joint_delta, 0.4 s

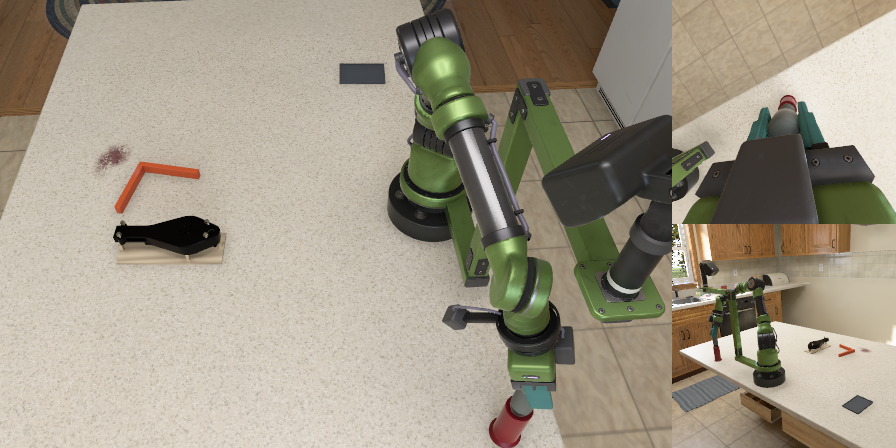R joints -54 29 44 93 -20 69 -89, -41 459 176, -33 10 -94, 29 96 0, 39. Camera 249 765 891, -5 -64 -77, -100 8 0

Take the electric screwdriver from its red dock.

R503488505485497530492490
